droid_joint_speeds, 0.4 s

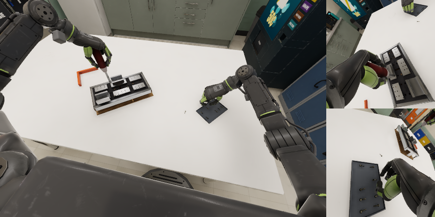R joints 53 22 -39 59 83 -94 -85, 525 -137 21, -1 5 -100, -29 96 5, 6, tips 18 32 107, 18 62 108, 7 44 74, -10 40 66, -21 39 59. L joints 69 68 -50 87 98 -79 -31, 503 380 218, -2 4 -100, -69 72 4, 27, tips 15 -23 124, 23 -64 125, 6 -65 125, -10 -43 57, -22 -42 51. Torso joints 366. Base. Head 12 56. Camera 93 17 563, 55 11 -83, 21 -98 0

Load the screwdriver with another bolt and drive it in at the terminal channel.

[0.03, 0.03, -0.03, 0.04, 0.05, 0.00, 0.04, 0.94, 0.000, 0.000, 0.000, 0.000, 0.000, 0.000, 0.000, 0.000, 0.000, 0.000, 0.000, 0.000, 0.000, 0.000, 0.000, 0.12, 0.07, -0.26, -0.05, 0.11, 0.13, -0.08, 0.88, 0.000, 0.000, 0.000, 0.000, 0.000, 0.000, 0.000, 0.000, 0.000, 0.000, 0.000, 0.000, 0.000, 0.000, 0.000, -0.018, 0.000, 0.000, 0.000, 0.00, 0.00]
